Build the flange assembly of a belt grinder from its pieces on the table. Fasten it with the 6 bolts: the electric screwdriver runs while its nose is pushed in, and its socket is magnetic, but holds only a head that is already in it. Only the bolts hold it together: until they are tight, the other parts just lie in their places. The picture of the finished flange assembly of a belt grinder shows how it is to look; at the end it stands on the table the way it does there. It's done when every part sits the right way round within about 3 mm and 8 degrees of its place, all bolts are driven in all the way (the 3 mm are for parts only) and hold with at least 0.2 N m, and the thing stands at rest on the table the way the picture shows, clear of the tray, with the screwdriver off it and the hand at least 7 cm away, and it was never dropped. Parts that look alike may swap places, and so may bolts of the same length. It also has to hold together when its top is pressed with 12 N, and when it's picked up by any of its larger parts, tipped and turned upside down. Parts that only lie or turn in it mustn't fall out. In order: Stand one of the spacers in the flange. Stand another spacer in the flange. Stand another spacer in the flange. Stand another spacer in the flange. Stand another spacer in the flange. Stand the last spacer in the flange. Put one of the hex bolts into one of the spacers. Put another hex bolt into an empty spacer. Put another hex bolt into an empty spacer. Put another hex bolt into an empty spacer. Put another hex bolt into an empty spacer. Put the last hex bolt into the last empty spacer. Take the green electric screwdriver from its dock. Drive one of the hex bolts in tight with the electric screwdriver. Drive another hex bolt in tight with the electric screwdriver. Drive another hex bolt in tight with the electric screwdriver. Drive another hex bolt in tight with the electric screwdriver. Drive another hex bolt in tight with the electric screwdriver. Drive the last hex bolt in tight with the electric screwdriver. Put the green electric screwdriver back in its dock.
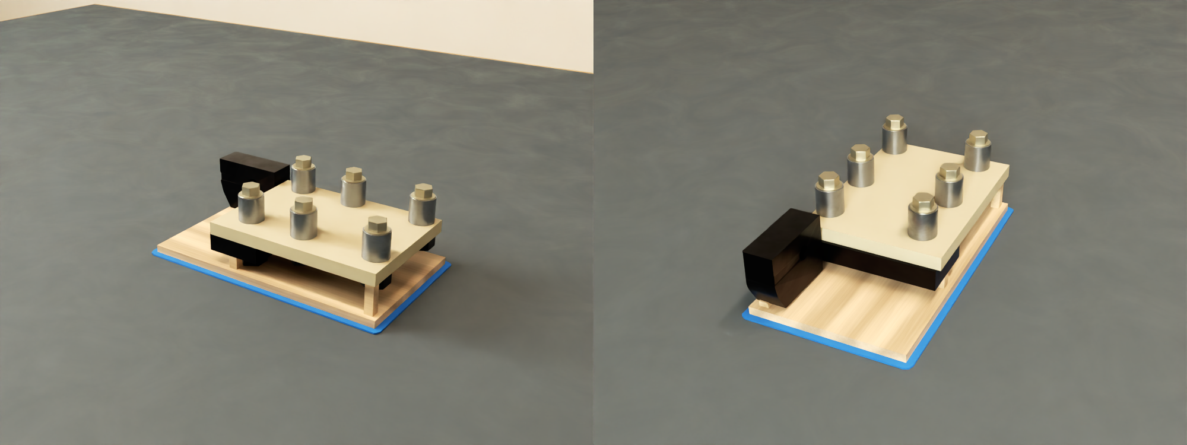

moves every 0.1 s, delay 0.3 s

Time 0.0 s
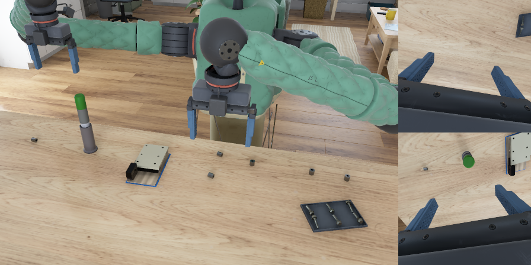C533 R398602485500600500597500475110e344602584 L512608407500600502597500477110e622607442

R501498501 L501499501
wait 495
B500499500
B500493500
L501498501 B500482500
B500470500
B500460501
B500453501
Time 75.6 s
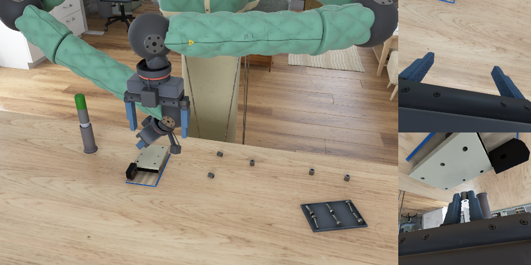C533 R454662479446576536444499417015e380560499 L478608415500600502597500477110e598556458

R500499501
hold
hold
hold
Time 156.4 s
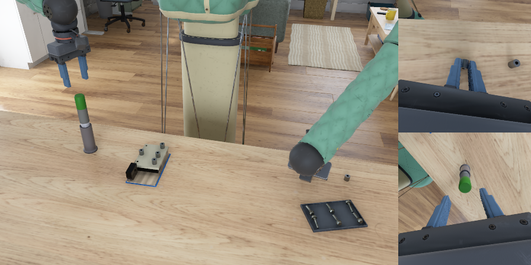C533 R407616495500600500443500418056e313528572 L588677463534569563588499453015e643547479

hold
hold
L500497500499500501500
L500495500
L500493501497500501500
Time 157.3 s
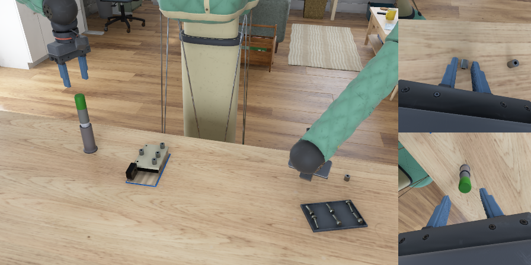C533 R407616495500600500443500418056e313528572 L587676463533572561588499453026e644546480

L502491503484500509500e525487521
L501492503483499509500
L501492503483499509500
L501492503484500510500
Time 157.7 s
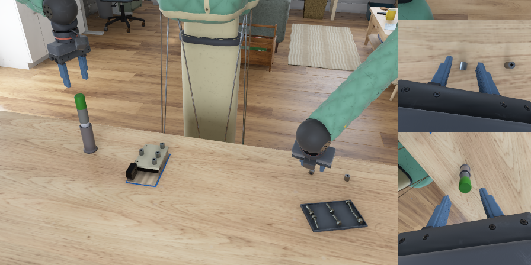C533 R407616496500600500443500418056e313528572 L588672464525585547588500453046e654541488

L501491502484500510500
L501490502484500509500
L501491502485500508500
L501492503487500507500
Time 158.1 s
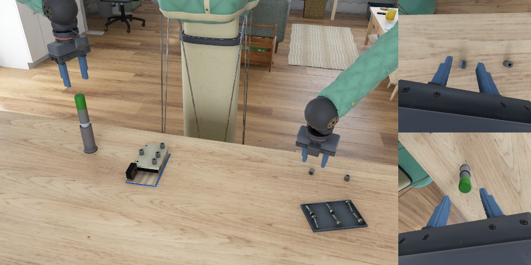C533 R407616495500600500443500418056e313529572 L588669465513596525588500453046e666536500

L500494503490499505500
L499496502494499503500
L498497501498500502500
L499498501
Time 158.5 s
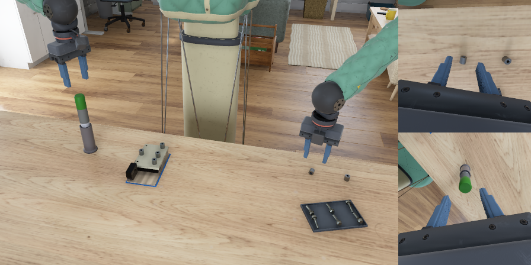C533 R407615496500600500443500418056e313529572 L589665465503600505589500454046e675534512

hold
hold
hold
hold
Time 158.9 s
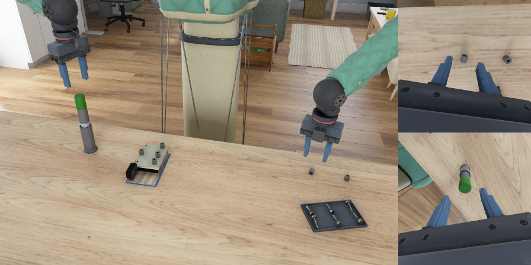C533 R407616495500600500443500418056e313529572 L589665465500600502589501454046e677533515

hold
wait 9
L500499501498500501493
L500500500496500502500
L499502500492500504493
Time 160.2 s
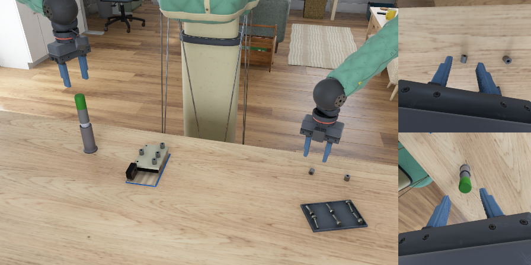C533 R407616495500600500443500418056e313529572 L589665466500600502589501454046e677533516

L499505499488500506493
L499506500484500508493
L498506499483500509500
L499506499482500510500
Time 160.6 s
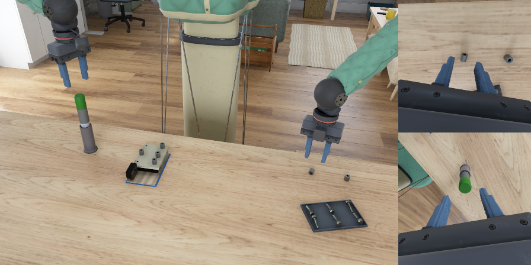C533 R407616495500600500443500418056e313529572 L589666465496600494589501454039e678533518

L498506499482500510500
L499505499482500510500
L498505498483501509500
L498505499484501508500
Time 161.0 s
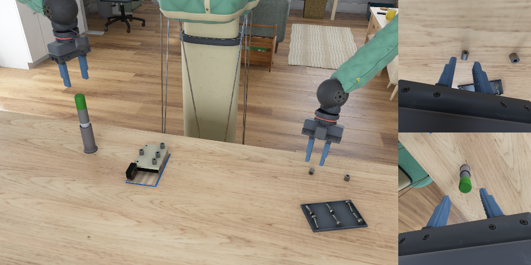C533 R407615495500600500443500418056e313529572 L589669464484594471589501454032e681534525

L498506501485500508500
L498507502488500507500e498511499
L499508502493500505500
L498507501496500503500
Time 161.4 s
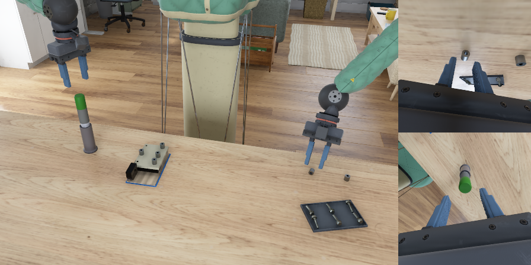C533 R407616495500600500443500418056e313529572 L588671464473582450588500453032e683537530

L499506502
L499503501
hold
hold
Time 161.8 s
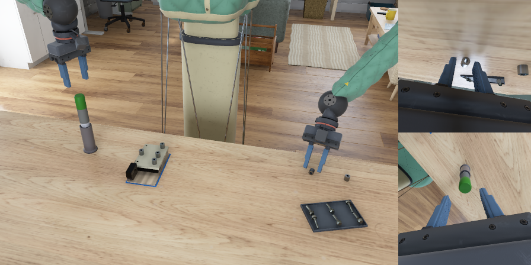C533 R407616495500600500443500418056e313529572 L588675464468575443588502453032e683541530

L499498501500500499493
hold
L499498501500500500493
L500498501500500500493
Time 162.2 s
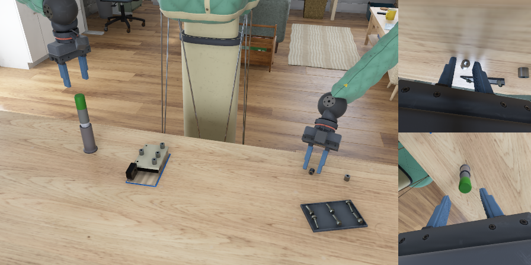C533 R407616495500600500443500418056e313529572 L588676464468575442588502453032e683542530

hold
L500499501499500500493
L499499501499500500493
hold
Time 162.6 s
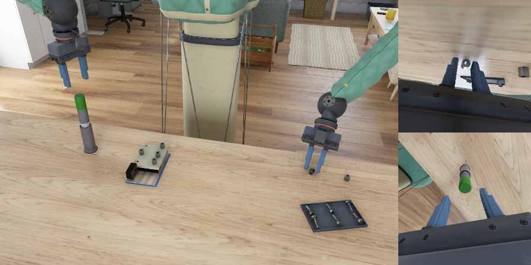C533 R407616495500600500443500418056e313529572 L588676464469576443588501453018e682542530

L499498501500500500494
hold
L500498501500500500494
hold
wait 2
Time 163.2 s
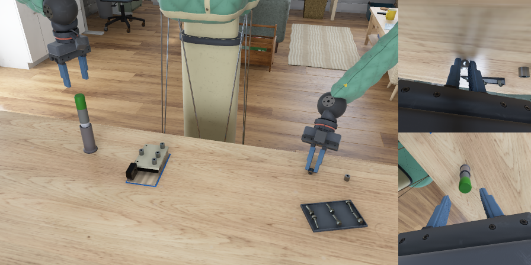C533 R407616495500600500443500418056e313529572 L588676464468575442588501453015e682542530

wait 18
L499495500
L498491500
L492486502502501499500
L484482504505501497500
L472479506508501495500
L461479510511502494500
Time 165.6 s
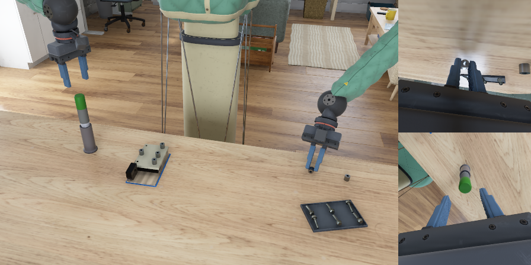C533 R407616495500600500443500418056e313529572 L587674464468575443588501453015e683541530

L453482512514503492500e481502463
L449484513516503491500
L446484514516504490500
L446487515516504490500e460508442
